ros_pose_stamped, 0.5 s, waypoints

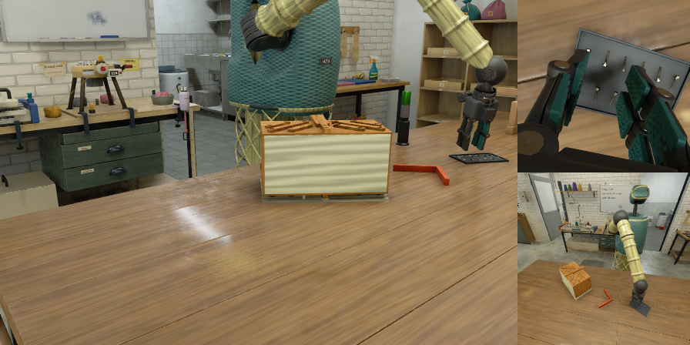R 760 121 58, -20 9 -98, 43 90 0, 40. Base. Camera 1552 -1230 387, -79 54 -29, 56 83 -1
pose: {position: {x: 0.7602, y: 0.1205, z: 0.0580}, orientation: {x: -0.217, y: -0.970, z: -0.021, w: 0.106}}
gripper: {position: 0.0402}
base: {forward: 0.0000, left: 0.0000, turn_left: 0.000}

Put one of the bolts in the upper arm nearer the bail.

pose: {position: {x: 0.7595, y: 0.1205, z: 0.0465}, orientation: {x: -0.216, y: -0.971, z: -0.024, w: 0.104}}
base: {forward: 0.0000, left: 0.0000, turn_left: -0.001}
